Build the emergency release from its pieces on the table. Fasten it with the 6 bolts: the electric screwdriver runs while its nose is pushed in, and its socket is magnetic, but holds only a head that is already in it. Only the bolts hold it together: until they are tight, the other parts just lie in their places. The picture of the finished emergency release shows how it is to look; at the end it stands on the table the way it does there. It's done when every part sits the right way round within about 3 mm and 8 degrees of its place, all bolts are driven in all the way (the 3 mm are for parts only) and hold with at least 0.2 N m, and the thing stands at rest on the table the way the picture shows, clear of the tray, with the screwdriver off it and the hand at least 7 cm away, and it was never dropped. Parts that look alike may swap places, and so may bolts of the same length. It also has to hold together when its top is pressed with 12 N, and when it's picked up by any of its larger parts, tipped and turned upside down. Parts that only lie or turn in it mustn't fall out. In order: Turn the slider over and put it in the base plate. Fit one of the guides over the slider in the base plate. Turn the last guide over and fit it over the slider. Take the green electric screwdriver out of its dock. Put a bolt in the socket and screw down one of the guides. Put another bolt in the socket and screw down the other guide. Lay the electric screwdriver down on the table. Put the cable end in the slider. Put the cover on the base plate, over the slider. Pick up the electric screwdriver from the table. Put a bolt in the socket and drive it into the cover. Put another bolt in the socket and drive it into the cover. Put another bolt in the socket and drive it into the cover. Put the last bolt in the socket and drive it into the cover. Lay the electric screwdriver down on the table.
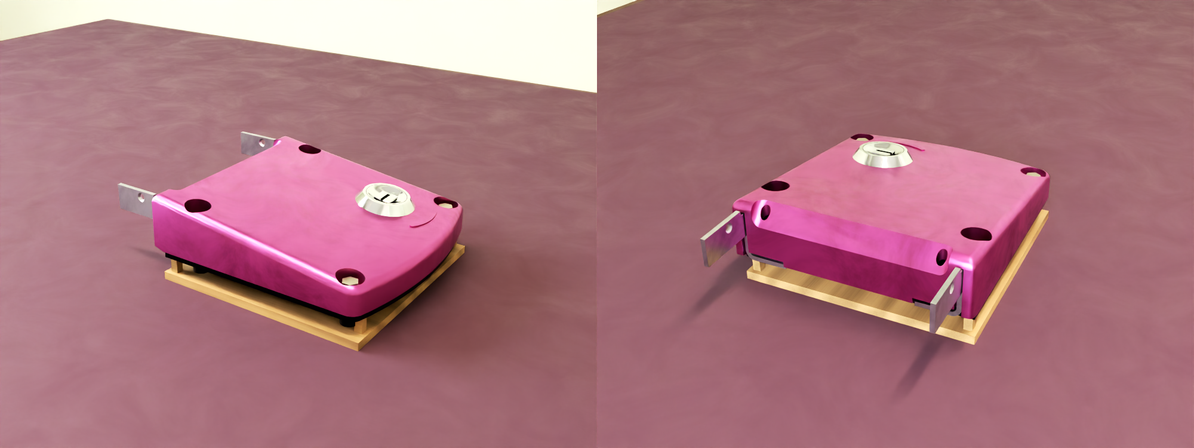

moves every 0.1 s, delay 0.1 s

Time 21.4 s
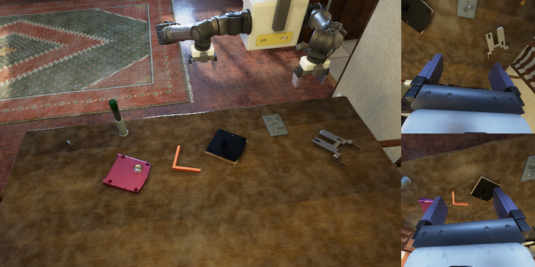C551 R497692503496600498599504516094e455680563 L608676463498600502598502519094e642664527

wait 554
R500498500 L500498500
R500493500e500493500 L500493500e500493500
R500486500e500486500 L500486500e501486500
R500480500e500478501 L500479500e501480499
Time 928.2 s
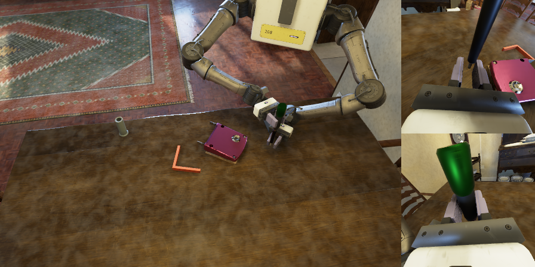C551 R578702429551501414414499449029e488680515 L572741436443519420418497557021e666685452

R487496497 L507501509e503499500
R480498506 L507501510
R474502517 L506499508
R468506527 L504500507
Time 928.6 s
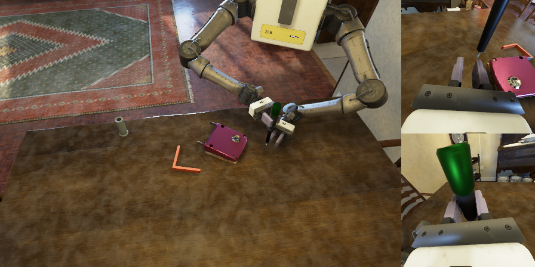C551 R572701430551501414414499449029e485680518 L575741439443519420418497557021e668684452

R464509533
R462509536
R461509537e470504546 L501500500
R459508536
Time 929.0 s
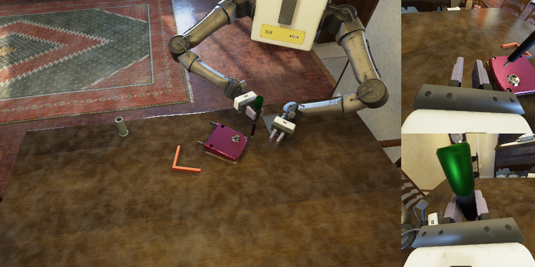C551 R557705444551501414414499449029e472683533 L576741441443519420418497557021e669685453

R458507536 L500500500
R459506536
R462506535
R466507532e487498547
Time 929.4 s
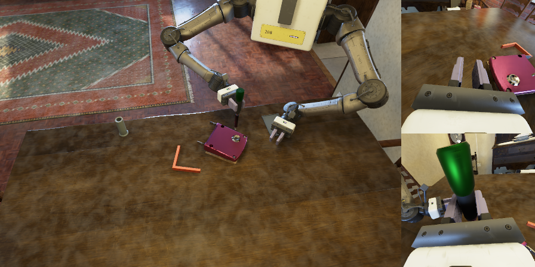C551 R538708462551501414414499449029e460684560 L576741441443519420418497557021e669685453

R471509527
R478512520
R485513513
R492509506
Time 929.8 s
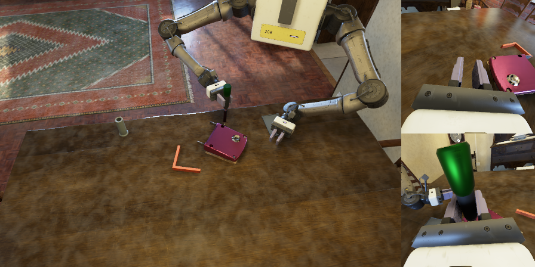C551 R529712470551501414414499449029e458684572 L576741441443519420418497557021e669685453

R497504502
R500502500
hold
hold
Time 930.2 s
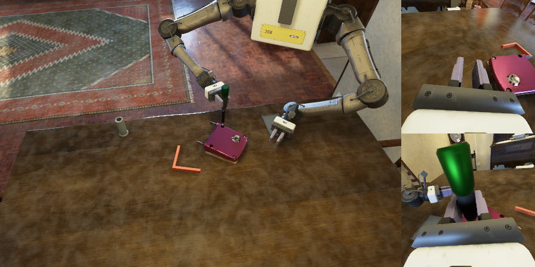C551 R528714471551501414414499449029e458684574 L576741441443519420418497557021e669685453

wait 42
R499500500
R499501500
R499503500
R500504500
